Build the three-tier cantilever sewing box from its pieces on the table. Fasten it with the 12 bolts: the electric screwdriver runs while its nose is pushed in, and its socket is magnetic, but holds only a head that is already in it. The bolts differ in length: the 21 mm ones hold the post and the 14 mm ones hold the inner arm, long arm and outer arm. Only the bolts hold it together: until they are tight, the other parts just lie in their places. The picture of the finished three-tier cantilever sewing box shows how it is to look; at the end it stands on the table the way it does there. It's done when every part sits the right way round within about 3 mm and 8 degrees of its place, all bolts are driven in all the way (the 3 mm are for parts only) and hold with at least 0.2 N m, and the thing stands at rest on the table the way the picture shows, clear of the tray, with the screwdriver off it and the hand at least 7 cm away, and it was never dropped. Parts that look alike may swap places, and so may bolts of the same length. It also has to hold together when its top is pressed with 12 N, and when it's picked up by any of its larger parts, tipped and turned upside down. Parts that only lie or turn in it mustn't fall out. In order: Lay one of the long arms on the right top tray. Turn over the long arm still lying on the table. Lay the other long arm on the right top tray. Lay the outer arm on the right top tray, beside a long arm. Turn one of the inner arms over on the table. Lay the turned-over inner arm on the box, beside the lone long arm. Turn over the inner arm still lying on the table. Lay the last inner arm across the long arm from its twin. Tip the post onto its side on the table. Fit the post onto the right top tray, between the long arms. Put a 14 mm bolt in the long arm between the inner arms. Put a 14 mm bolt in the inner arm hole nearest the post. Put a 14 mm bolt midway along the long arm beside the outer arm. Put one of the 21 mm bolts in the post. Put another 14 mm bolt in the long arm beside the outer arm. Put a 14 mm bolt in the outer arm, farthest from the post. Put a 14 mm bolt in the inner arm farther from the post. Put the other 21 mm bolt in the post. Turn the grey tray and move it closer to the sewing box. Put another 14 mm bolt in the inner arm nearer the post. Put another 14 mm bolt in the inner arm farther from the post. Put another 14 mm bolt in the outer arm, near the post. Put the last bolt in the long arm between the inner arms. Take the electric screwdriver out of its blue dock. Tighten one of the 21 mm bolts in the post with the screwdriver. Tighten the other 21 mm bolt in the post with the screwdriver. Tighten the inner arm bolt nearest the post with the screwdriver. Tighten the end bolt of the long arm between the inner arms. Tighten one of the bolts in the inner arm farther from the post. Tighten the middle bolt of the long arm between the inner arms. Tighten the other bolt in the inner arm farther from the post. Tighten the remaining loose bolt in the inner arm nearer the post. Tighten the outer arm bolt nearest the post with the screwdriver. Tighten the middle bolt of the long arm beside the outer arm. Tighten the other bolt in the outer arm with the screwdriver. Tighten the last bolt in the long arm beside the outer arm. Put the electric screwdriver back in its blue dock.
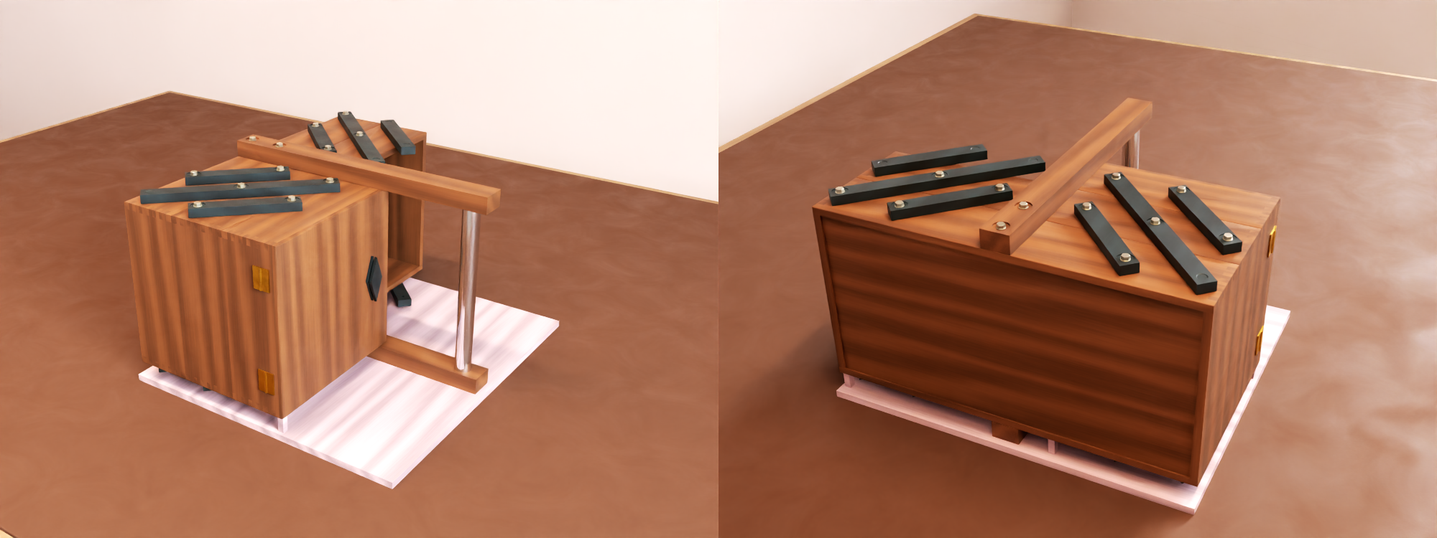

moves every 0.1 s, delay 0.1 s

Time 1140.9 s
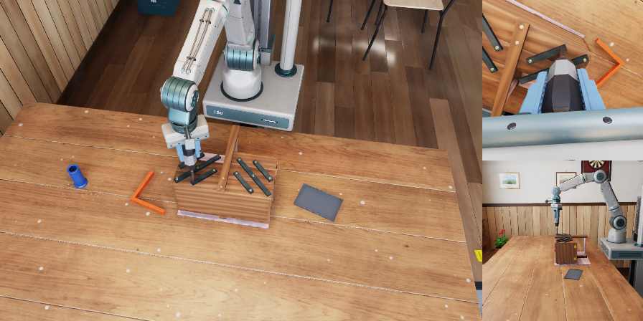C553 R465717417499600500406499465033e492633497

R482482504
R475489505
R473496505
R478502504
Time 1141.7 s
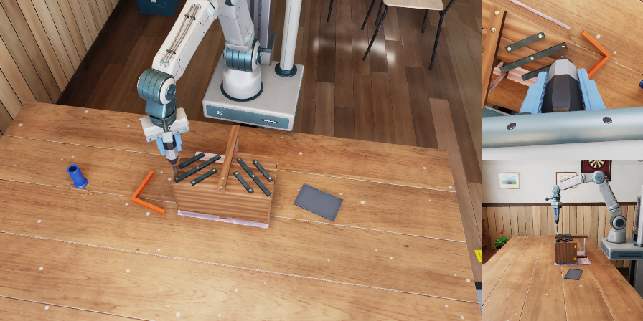C553 R452713420500600500406500465034e488633497

hold
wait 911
R500500500
R501502500
R501503500
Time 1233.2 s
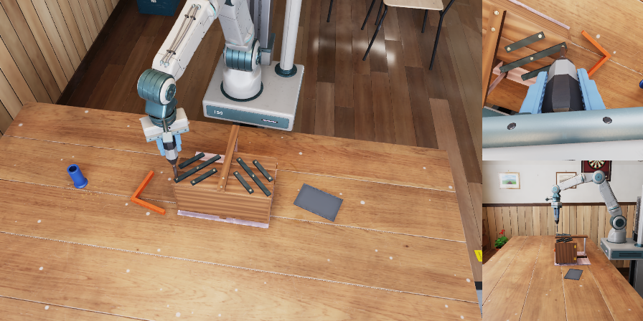C553 R452713420500600500406500465034e488633497

R501502500
R500501500
R500501500
R499501500
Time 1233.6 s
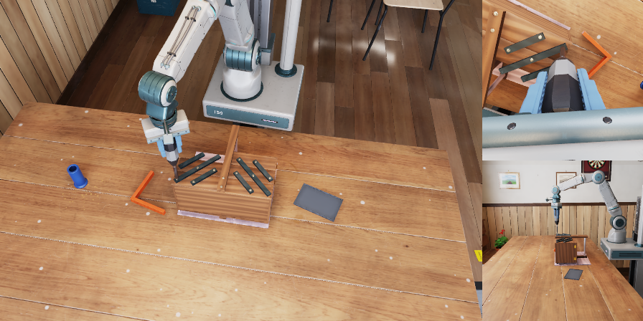C553 R452715419500600500406500465034e488633496

hold
R499502500
hold
R500503500
R500503500
